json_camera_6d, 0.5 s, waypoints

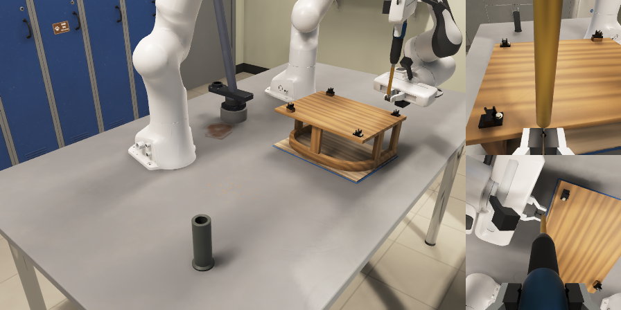R 477 -357 1188, 2 89 46, -50 41 -76, 34. L 488 -178 1291, -82 43 -38, -55 -41 73, 2. Camera 620, 0 -88 -47
{"right": {"position": [0.477, -0.357, 1.188], "rotation": [0.865, 0.214, -0.453, -0.501, 0.409, -0.763], "gripper": 0.034}, "left": {"position": [0.488, -0.178, 1.291], "rotation": [-0.160, -0.806, -0.569, -0.551, -0.405, 0.729], "gripper": 0.002}}

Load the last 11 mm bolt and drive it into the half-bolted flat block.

{"right": {"position": [0.478, -0.350, 1.192], "rotation": [0.865, 0.215, -0.454, -0.502, 0.409, -0.762], "gripper": 0.000}, "left": {"position": [0.487, -0.177, 1.290], "rotation": [-0.052, -0.862, -0.505, -0.552, -0.396, 0.734], "gripper": 0.000}}
